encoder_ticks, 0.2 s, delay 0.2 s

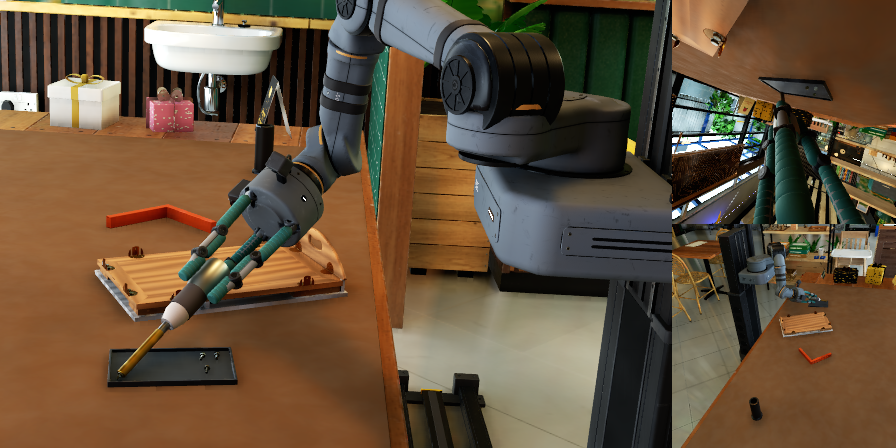R joints -49 112 71 94 33 84 -73, 488 -5 81, 52 72 -46, -60 -7 -79, 37. Torso joints 752. Base. Camera 337 1227 528, -1 -96 -28, -100 -1 6
1494,3321,2852,3117,2419,3000,1216,37,752,0,0,2048

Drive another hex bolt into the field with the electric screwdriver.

1525,3327,2850,3109,2375,3025,1208,20,752,0,0,2048
